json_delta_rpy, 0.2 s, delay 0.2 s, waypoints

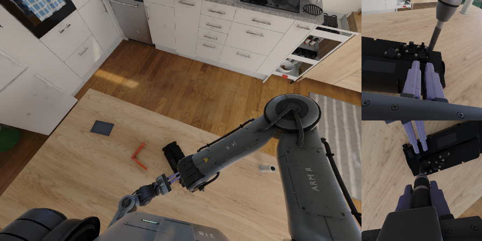R 201 -36 190, 3 2 -100, 85 53 4, 30. L 179 23 66, 56 -71 -42, -79 -62 0, 11. Base. Head 10 68. Camera 216 10 860, 37 7 -93, 18 -98 0

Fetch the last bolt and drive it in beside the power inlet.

{"right": {"position": {"x": 0.1, "y": 0.1, "z": -5.0}, "rotation": {"roll": -0.1, "pitch": 0.6, "yaw": 0.0}, "grip": 0.01}, "left": {"position": {"x": -1.4, "y": 0.7, "z": -2.4}, "rotation": {"roll": 1.1, "pitch": 0.9, "yaw": 0.1}}, "base": {"forward": 0.1, "left": -0.1, "turn_left": 0.0}, "head": {"pan": 0.2, "tilt": 0.0}}
